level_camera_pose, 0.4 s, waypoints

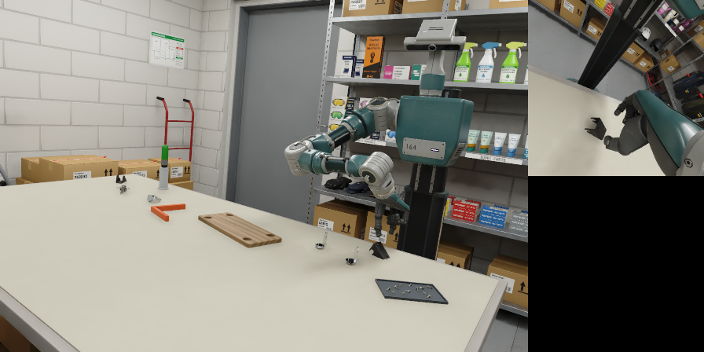R 394 340 1155, 0 100 0, 81 0 59, 28, tips 15 17 124, 15 76 125, 6 44 74, -10 40 66, -22 39 59. Base. Camera 420, 2 18 98, 100 -9 0
R598585539500600500581500559028t500500500i500500500m500500500r500500500l500500500 B500500500

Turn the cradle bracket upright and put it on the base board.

R596592543526590464581500559028i500500501l500500499
